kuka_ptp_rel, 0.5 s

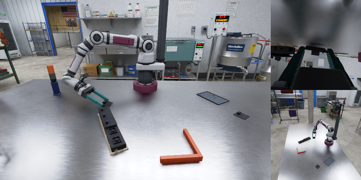R joints 66 73 72 -2 110 -15, 246 -229 779, 22 86 -46, -97 25 1, 50. Camera 896 -5 1137, -91 -7 -40, -7 100 -1

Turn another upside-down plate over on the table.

PTP_REL {A1 0.11, A2 0.94, A3 -1.06, A4 -0.19, A5 0.66, A6 -0.46}
GRIP(48.1)
